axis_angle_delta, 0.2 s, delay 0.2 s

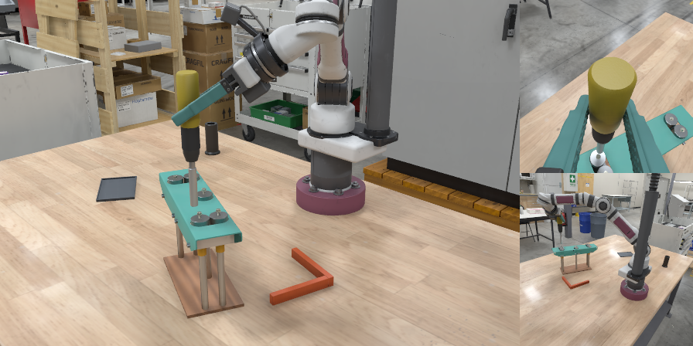R 520 148 359, 49 -66 -56, -80 -61 1, 35. Camera 1021 874 600, -62 -69 -36, -74 67 -2

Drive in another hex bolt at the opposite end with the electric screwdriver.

position: 0.2 0.1 0.0; rotation: -0.31 -0.55 0.77 0.3; gripper: 2.5
